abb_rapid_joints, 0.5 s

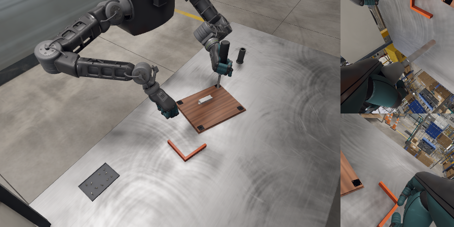R joints 23 83 -34 127 56 -54 39, 469 -331 171, 0 0 -100, 99 17 0, 7, tips 18 31 107, 18 63 108, 6 44 74, -10 40 66. L joints 49 11 -58 108 -3 -71 -45, 599 -55 321, 94 30 -19, -25 94 25, 0, tips 35 -61 104, 20 -36 74, 5 -36 73, -9 -32 69. Torso joints 331. Base. Camera 936 -801 962, -45 47 -76, 72 69 0
T_ROB_R: MoveAbsJ [23.1,83.1,-34.1,126.7,56.1,-54.2,38.9], vmax, fine, tool0;
T_ROB_R: g_MoveTo 7.2;
T_ROB_R: Set_thumb [17.6,31.0,106.7];
T_ROB_R: Set_index [17.7,62.7,107.9];
T_ROB_R: Set_middle [6.2,43.8,74.2];
T_ROB_R: Set_ring [-10.0,40.1,66.0];
T_ROB_L: MoveAbsJ [49.5,10.8,-58.2,108.0,-2.9,-71.1,-44.8], vmax, fine, tool0;
T_ROB_L: g_MoveTo 0.0;
T_ROB_L: Set_thumb [34.9,-61.4,104.5];
T_ROB_L: Set_index [19.9,-35.7,73.6];
T_ROB_L: Set_middle [5.3,-35.6,72.5];
T_ROB_L: Set_ring [-9.1,-31.7,69.0];
Set_torso [330.9];
Set_base [0.0,0.0,0.0];

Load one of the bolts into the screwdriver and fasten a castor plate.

T_ROB_R: MoveAbsJ [23.2,83.0,-34.1,126.6,56.0,-54.3,38.8], vmax, fine, tool0;
T_ROB_R: g_MoveTo 7.1;
T_ROB_R: Set_thumb [17.7,30.8,106.8];
T_ROB_R: Set_index [17.5,62.7,108.1];
T_ROB_R: Set_middle [6.4,43.7,73.7];
T_ROB_R: Set_ring [-10.0,40.1,65.8];
T_ROB_L: MoveAbsJ [49.6,10.7,-57.9,107.9,-2.4,-71.2,-44.9], vmax, fine, tool0;
T_ROB_L: Set_thumb [33.6,-73.6,96.4];
T_ROB_L: Set_index [21.6,-41.8,51.7];
T_ROB_L: Set_middle [5.5,-42.6,50.6];
T_ROB_L: Set_ring [-9.2,-42.0,46.3];
Set_base [-0.7,-0.1,0.0];
